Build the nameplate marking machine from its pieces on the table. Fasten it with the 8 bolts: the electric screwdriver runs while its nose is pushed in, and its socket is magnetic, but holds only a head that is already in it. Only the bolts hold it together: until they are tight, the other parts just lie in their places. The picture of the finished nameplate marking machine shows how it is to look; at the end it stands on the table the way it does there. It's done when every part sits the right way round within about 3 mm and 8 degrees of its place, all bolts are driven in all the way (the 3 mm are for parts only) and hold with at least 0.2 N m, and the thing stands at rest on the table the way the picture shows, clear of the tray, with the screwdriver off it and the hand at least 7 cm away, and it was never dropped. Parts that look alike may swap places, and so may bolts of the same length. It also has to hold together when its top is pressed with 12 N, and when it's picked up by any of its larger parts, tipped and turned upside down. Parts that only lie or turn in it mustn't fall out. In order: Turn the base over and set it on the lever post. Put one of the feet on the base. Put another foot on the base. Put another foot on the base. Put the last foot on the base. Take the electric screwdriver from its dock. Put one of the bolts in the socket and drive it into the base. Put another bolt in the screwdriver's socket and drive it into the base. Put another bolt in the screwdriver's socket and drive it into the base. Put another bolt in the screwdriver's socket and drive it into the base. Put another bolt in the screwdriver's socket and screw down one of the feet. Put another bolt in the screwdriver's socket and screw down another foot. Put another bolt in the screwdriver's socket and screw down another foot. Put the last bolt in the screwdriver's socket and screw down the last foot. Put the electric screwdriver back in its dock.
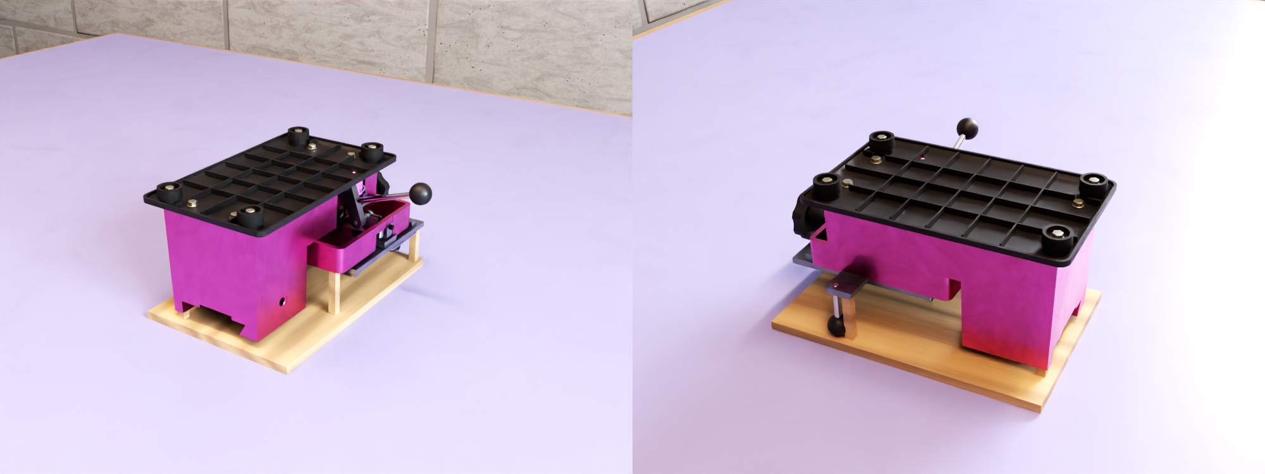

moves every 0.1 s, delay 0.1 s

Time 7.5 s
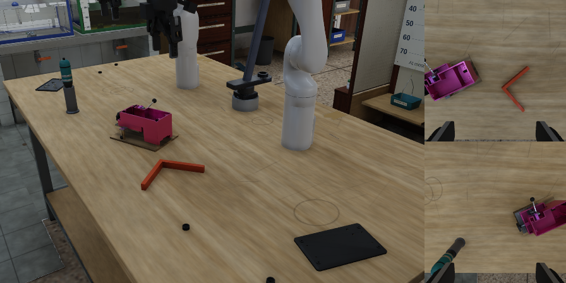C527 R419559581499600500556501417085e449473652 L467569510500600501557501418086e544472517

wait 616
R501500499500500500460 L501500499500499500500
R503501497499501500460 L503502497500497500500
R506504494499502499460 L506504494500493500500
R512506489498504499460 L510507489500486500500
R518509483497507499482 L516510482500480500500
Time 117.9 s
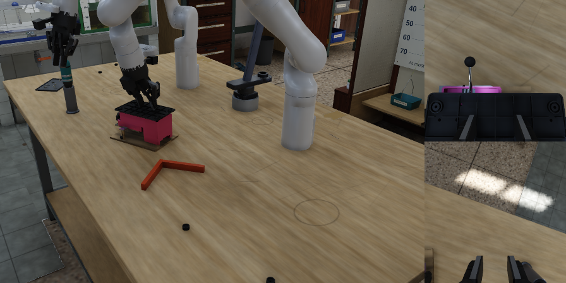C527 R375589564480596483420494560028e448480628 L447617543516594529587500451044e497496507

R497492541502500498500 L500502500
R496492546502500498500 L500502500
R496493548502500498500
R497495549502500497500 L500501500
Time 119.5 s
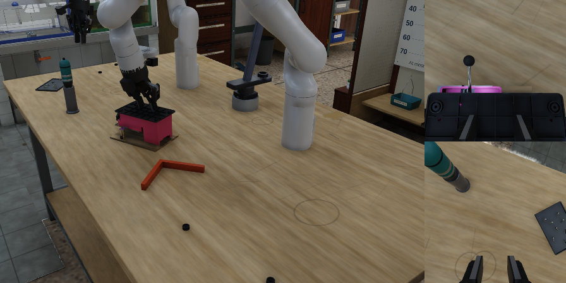C527 R369592644491599493419497559028e446473654 L447619543517594529587500451044e496497507

R496520550502501498500
R496522549502500498500
R496524548502500498500
R496525549502500498500
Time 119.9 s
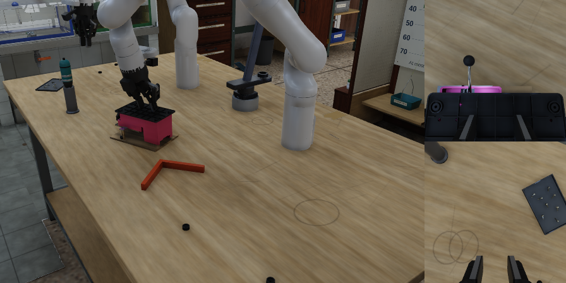C527 R367601665494600495419498559028e435476657 L447619543517594529587500451044e496497507

R496527549502500498500
R496529549502500499500
R497531549502500498500
R496532549502501498500
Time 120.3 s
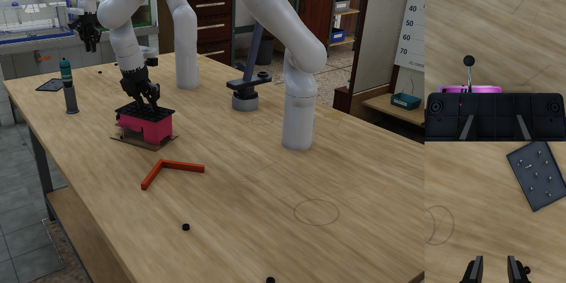C527 R366614686497600498419499559028e421482664 L447619543516594529587500451044e496497507

R496532547502500499500
R497531542502500499500e469521521
R497528535
R498523528501500499500
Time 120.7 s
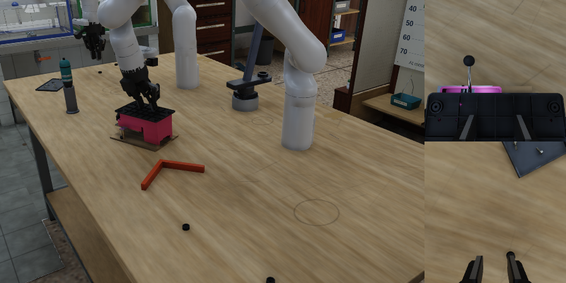C527 R365627705500600500419500559028e408491674 L447619543516594529587500451044e496497507

R499520520 L500500500
R498520511501500500500
R499519505
R500515501
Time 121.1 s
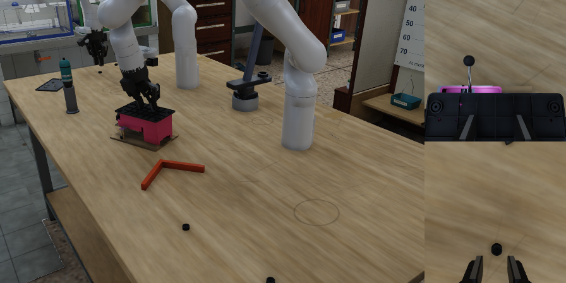C527 R364636713501600501419501559028e402497679 L447619543516594529587500451044e496497507

R501509501
hold
hold
hold
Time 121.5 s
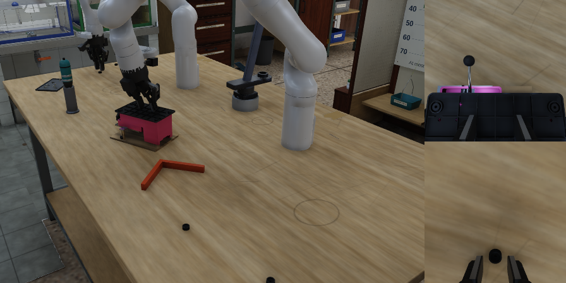C527 R364640713501600501419500559028e401498680 L447619543516594529587500451044e496497507

hold
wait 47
L500500500500500500514
L500500500500500500511
hold
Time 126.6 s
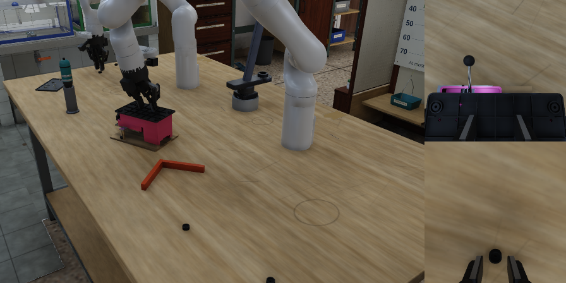C527 R364640713501600501419500559028e401498680 L447619543516594529587500451051e496497507

hold
R500501500 L500499500
R500502500 L500495500
R500504499 L500490500
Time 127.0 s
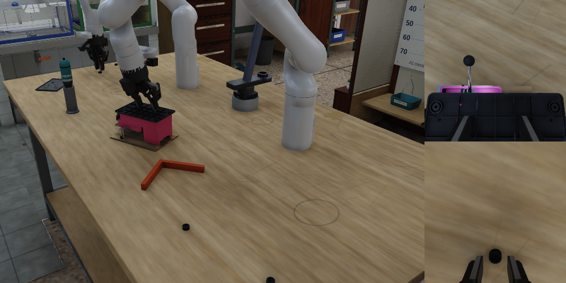C527 R364640713501600501419500559028e401498680 L447618543517594529587500451055e496497507

R500506499 L501484498
R500507500 L502483495500499499500
R500506500 L503487489499497499500
R499504500 L506494483498496499473
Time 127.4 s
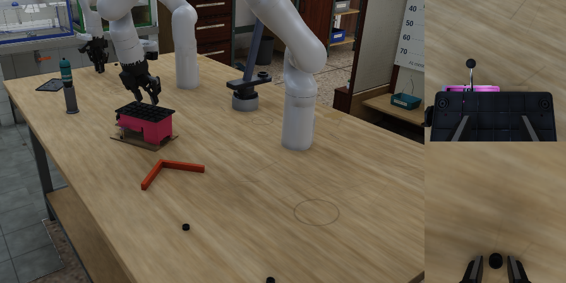C527 R364642713501600501419500559028e399499680 L448612542516594529588500452055e500494507

L508497475497494500500
R500500501500500500471 L510499468497493499500
L512502460496491499500
L514502455495490499500
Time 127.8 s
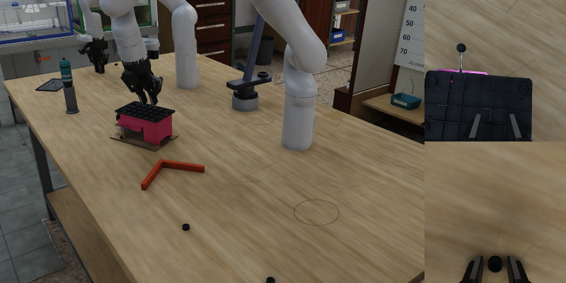C527 R364643713501600501419500559025e399500681 L451611530515595527592497460028e505491504

L514502453495489500500
L515504452495489499500
L515504452495489500500e512495494
L516505453495489500500
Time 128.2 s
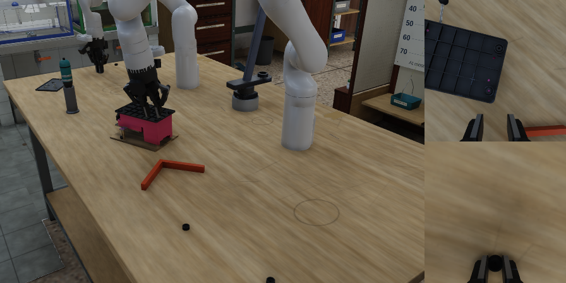C527 R364643713501600501419500559015e399500681 L457613510511597522597494476028e511488500

L515506452495489500500
L515508453495490499500
L515508453495489500500
L514509453495489501500
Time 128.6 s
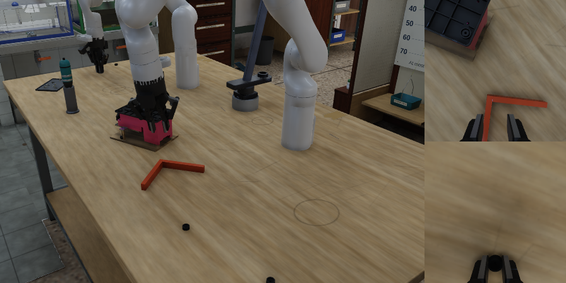C527 R364643713501600501419500559015e399500681 L464615489509598516599493492028e515488495

L515509452495489501500
L515510453495489500500
L515511452495489500500
L514513453496489501500
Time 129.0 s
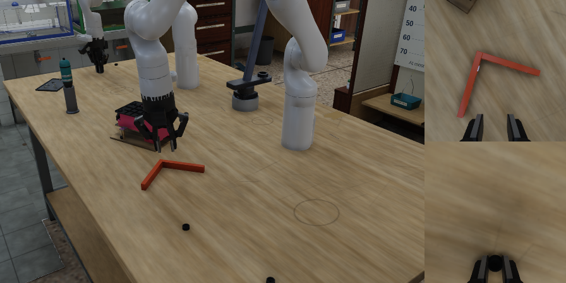C527 R364643713501600501419500559015e399500681 L469619471506599512600493507028e517489490

L515514452496488502500
L514514453495488502500e500508484
L514515454495489501500
L514515456496490501500
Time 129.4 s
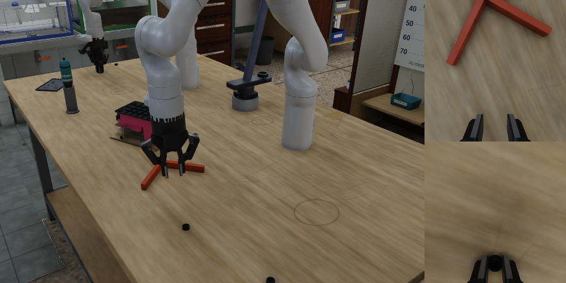C527 R364643713501600501419500559015e399500681 L476626449502600506596496526028e518493481

L514515460497491502500
L511513466497492502500
L508511474497494501500
L505510481498496501500
